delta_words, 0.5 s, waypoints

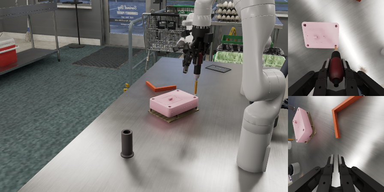R 242 480 1538, -21 79 -58, -17 55 82, 10. L 240 328 1195, -1 100 2, 75 -1 66, 29. Camera 579, 0 39 92, 100 0 0

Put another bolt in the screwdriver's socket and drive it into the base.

R right 57 down 8 away 76 tipaway 2 cw 27 tipright 20 L up 1 tipaway 0 close 29
